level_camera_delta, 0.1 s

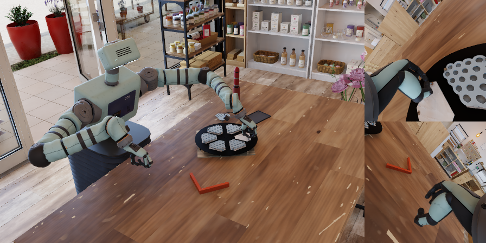R -219 860 1211, 0 100 0, 89 0 -45, 18, tips 14 18 91, 14 60 92, 5 36 62. L 262 966 1557, -2 100 1, -89 -2 45, 0, tips 14 -31 90, 16 -44 92, 6 -37 54. Base. Camera 1007, -3 48 88, 100 7 0

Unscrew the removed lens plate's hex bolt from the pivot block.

R500500500500500500501t500500500i500500500m500500500 L499501500500474500500t501496498i500504498m500500500 B500500500
